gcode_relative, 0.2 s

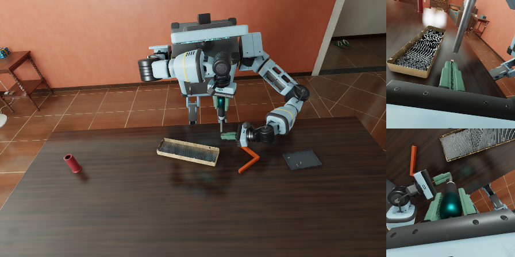R 462 57 260, 1 0 -100, -37 -93 0, 34. L 465 70 70, -26 -93 -27, -96 27 0, 2. Base. Camera 1240 -22 887, -72 -5 -69, 0 100 -8

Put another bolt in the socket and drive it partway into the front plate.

T1 G91 G1 X0.8 Y-0.6 Z-10.2 A0.0 B0.0 C-8.9 S19.7
T2 G91 G1 X0.0 Y0.0 Z0.0 A0.0 B0.0 C0.0 S0.0
